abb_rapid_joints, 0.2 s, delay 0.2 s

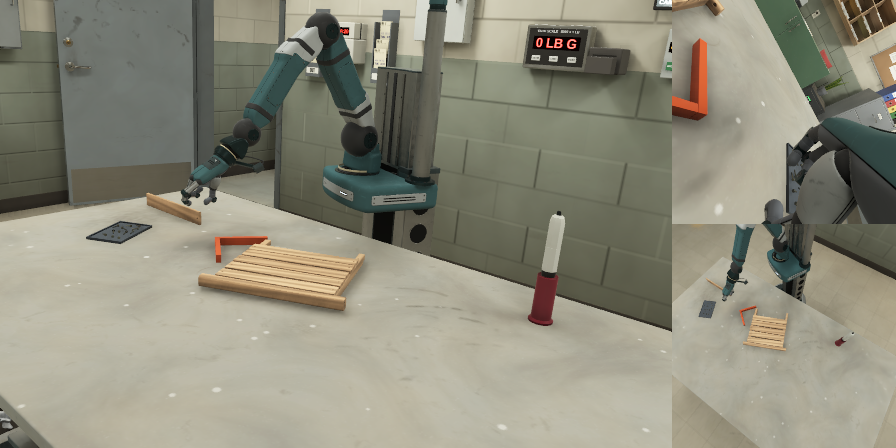R joints -11 21 125 -14 -23, 583 105 73, 25 -19 -95, 86 49 13, 28, tips 16 17 107, 16 77 108, 7 44 74. Torso joints 508. Base. Camera 905 1599 501, -42 -86 -29, -90 42 6
MoveAbsJ [-11.3,21.3,124.7,-13.6,-23.1], vmax, fine, tool0;
g_MoveTo 27.9;
Set_thumb [16.5,17.3,106.6];
Set_index [16.3,76.8,107.9];
Set_middle [6.5,43.7,73.7];
Set_torso [507.7];
Set_base [0.0,0.0,0.0];

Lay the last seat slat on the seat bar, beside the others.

MoveAbsJ [-1.9,22.9,122.3,-11.3,-31.7], vmax, fine, tool0;
g_MoveTo 28.5;
Set_thumb [16.5,16.3,106.6];
Set_index [16.3,76.1,107.9];
Set_middle [6.5,43.8,73.7];
